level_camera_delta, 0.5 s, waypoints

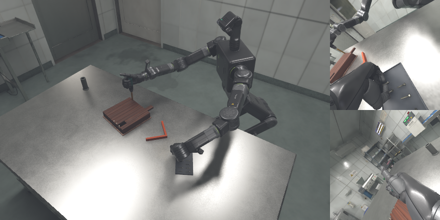R -235 836 1124, -24 2 -97, -97 -3 23, 0, tips 66 95 80, 22 47 73, 5 45 73, -12 43 72, -29 48 74. L 90 1058 745, 0 100 0, 4 0 -100, 0, tips 18 -35 107, 18 -58 108, 7 -43 74, -10 -40 66, -21 -39 59. Base. Camera 1059, 0 68 73, 100 -1 0

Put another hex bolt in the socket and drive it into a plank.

R499508501498501498500t498501500i500501498m500500496r500501498l500500499 L499503500500500500499t500499500i500500500m500500500r500500499l499499500 B500500500
